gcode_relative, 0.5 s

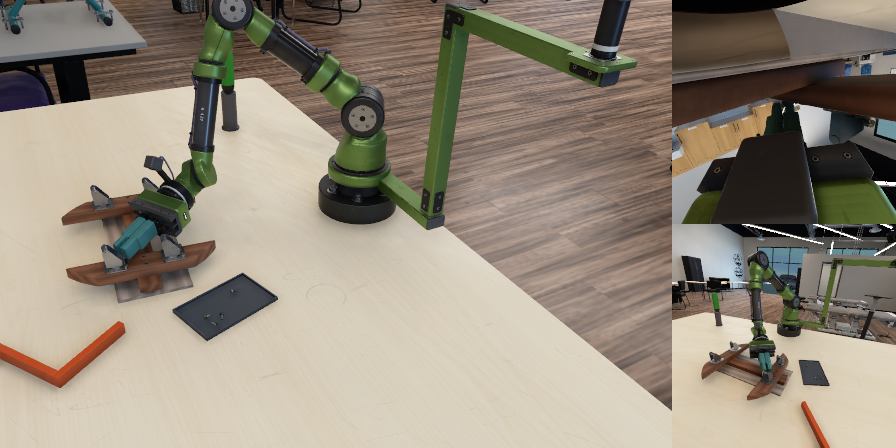R 496 51 63, 80 55 -23, -57 82 -3, 6. Camera 602 977 674, -42 -74 -54, -88 47 3

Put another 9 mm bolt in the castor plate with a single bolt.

G91 G1 X0.0 Y0.0 Z0.0 A0.0 B0.0 C0.0 S21.0
